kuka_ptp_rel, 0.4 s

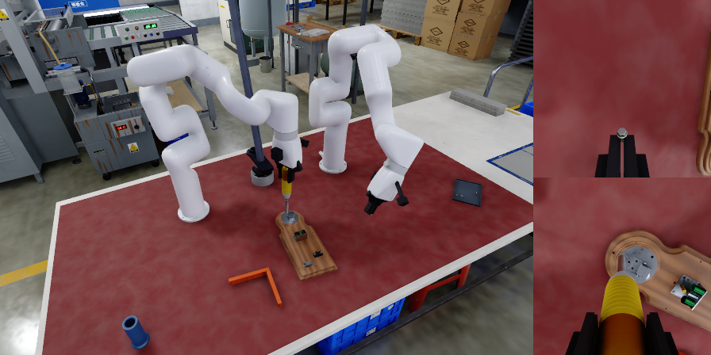R joints 23 -19 33 137 11 61 118, 262 -11 207, 0 -1 -100, 93 36 0, 34. L joints 8 0 -7 148 55 41 -47, 432 236 80, 7 -54 -84, -7 -84 53, 2. Camera 1057 -404 858, -74 30 -60, 41 91 -6

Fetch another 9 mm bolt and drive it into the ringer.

R: GRIP(20.7)
L: PTP_REL {A1 2.78, A2 -0.28, A3 2.80, A4 0.89, A5 5.95, A6 -0.36, A7 -16.22}
L: GRIP(0.0)
